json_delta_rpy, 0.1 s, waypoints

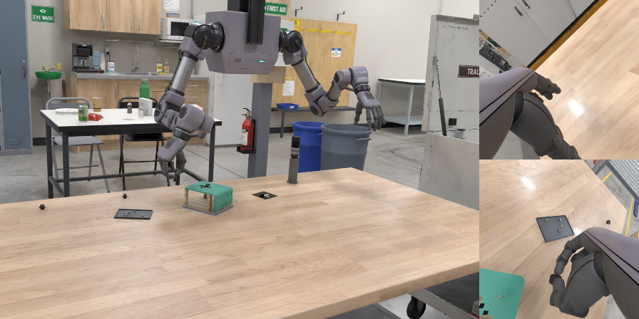R 372 -459 99, -7 19 -98, 15 -97 -20, 0, tips 15 35 109, 21 54 110, 5 44 68, -12 41 61, -27 39 55. L 447 341 271, 0 0 -100, -98 17 0, 96, tips 15 12 123, 26 -105 124, 5 -106 125, -16 -106 122, -40 -102 103. Base. Camera 1881 -1093 560, -84 50 -23, 50 87 6

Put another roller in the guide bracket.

{"right": {"position": {"x": 29.7, "y": 65.4, "z": -4.5}, "rotation": {"roll": 3.0, "pitch": 0.9, "yaw": 7.8}, "grip": 0.01, "thumb": {"thumb_x": 0.9, "thumb_y": 3.6, "thumb_z": -1.6}, "index": {"index_x": 0.0, "index_y": -2.3, "index_z": -1.6}, "middle": {"middle_x": 0.0, "middle_y": 0.0, "middle_z": 0.4}, "ring": {"ring_x": 0.1, "ring_y": 0.1, "ring_z": 0.0}, "little": {"little_x": 0.2, "little_y": 0.1, "little_z": -0.1}}, "left": {"position": {"x": 0.3, "y": 0.0, "z": 0.1}, "rotation": {"roll": -0.3, "pitch": -0.1, "yaw": 0.3}}, "base": {"forward": 0.1, "left": -0.1, "turn_left": 0.0}}
